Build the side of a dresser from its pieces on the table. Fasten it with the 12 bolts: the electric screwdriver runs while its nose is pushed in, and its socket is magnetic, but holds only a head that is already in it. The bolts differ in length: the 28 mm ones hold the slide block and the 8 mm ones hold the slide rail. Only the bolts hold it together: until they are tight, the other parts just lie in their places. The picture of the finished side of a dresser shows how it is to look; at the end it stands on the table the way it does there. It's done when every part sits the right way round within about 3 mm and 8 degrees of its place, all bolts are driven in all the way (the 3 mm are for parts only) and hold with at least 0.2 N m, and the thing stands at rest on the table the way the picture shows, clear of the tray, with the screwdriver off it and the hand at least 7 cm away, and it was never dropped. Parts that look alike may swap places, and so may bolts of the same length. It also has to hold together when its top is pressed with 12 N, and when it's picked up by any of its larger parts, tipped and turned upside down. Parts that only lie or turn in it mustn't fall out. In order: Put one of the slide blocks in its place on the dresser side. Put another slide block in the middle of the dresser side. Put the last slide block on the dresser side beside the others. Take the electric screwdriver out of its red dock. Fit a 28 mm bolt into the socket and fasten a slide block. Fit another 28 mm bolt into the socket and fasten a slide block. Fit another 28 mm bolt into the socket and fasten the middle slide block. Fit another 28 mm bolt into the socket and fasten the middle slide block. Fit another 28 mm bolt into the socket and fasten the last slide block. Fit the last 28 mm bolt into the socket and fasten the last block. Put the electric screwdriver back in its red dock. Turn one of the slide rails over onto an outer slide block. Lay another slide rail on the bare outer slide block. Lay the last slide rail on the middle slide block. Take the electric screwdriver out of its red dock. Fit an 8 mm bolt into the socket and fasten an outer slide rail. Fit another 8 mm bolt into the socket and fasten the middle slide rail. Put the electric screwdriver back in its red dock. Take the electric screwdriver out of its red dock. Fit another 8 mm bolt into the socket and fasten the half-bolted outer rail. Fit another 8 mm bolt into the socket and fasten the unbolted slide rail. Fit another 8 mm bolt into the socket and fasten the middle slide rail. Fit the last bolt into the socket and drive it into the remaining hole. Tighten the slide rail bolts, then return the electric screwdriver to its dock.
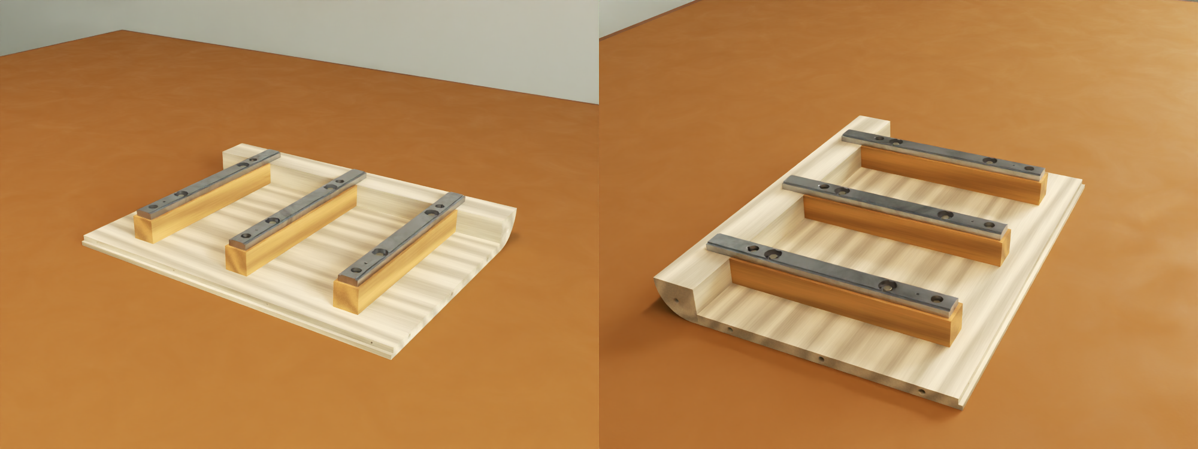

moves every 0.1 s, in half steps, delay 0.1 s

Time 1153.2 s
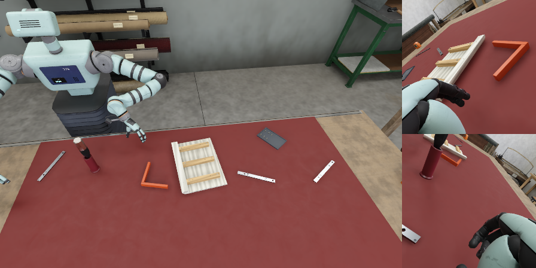C549 R288721370510598518593497465016t514520591i514559591m505537562e235683436 L417728439497598479405504532081t513511603i520411604m505411605e443686514

hold
hold
hold
hold
hold
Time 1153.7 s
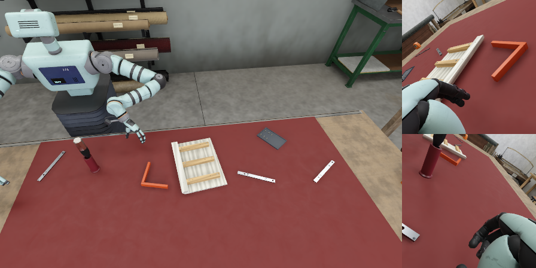C549 R287722370510598518593497465016t514520591i514559591m505537562e235683436 L416728438497598479405504532081t513511603i520411604m505411605e443687513

hold
hold
hold
hold
hold
R505498509
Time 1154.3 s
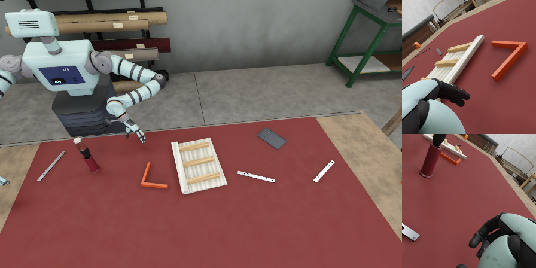C549 R287722369510598519593497465016t514520591i514559591m505537562e235682436 L416728438497598480405504532081t513511603i520411604m505411605e443687513

R514498517500498500500
R528500535500496500500
R543502550500494500500
R551506562500492500500
R555508569500490500500
